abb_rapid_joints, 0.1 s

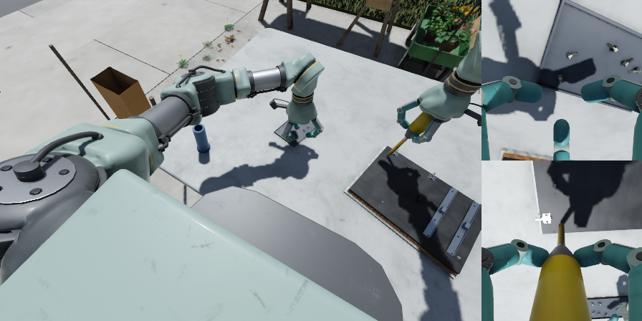R joints 100 14 -129 49 -83 85 51, 654 -197 905, -1 -2 -100, -64 77 -1, 28, tips 0 -23 131, 19 11 132, -19 11 132. L joints 65 20 -71 71 -141 100 51, 581 87 794, 1 -18 -98, 81 57 -9, 43, tips 0 30 133, 26 -15 133, -26 -15 133. Torso joints 353. Base. Head 30 59. Camera 87 34 1372, 45 26 -86, 50 -87 0
T_ROB_R: MoveAbsJ [100.0,14.2,-128.8,48.7,-83.0,85.2,51.4], vmax, fine, tool0;
T_ROB_R: g_MoveTo 28.0;
T_ROB_R: Set_thumb [0.0,-22.7,131.4];
T_ROB_R: Set_index [18.7,10.8,131.8];
T_ROB_R: Set_middle [-18.6,11.0,132.1];
T_ROB_L: MoveAbsJ [64.7,19.8,-70.5,71.5,-140.6,100.5,51.2], vmax, fine, tool0;
T_ROB_L: g_MoveTo 43.5;
T_ROB_L: Set_thumb [0.0,29.8,132.7];
T_ROB_L: Set_index [25.7,-14.7,132.6];
T_ROB_L: Set_middle [-25.7,-15.1,132.9];
Set_torso [353.4];
Set_base [0.0,0.0,0.0];
Set_head [30.0,58.5];

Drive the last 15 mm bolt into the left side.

T_ROB_R: MoveAbsJ [99.8,14.2,-128.8,48.7,-83.2,84.8,51.7], vmax, fine, tool0;
T_ROB_R: g_MoveTo 13.4;
T_ROB_R: Set_thumb [1.0,-3.6,117.4];
T_ROB_R: Set_index [-7.4,-7.1,107.8];
T_ROB_R: Set_middle [4.4,-1.9,113.2];
T_ROB_L: g_MoveTo 43.4;
T_ROB_L: Set_index [25.7,-14.8,132.5];
T_ROB_L: Set_middle [-25.5,-14.9,132.8];
Set_base [0.0,-0.1,0.0];
Set_head [29.9,58.5];
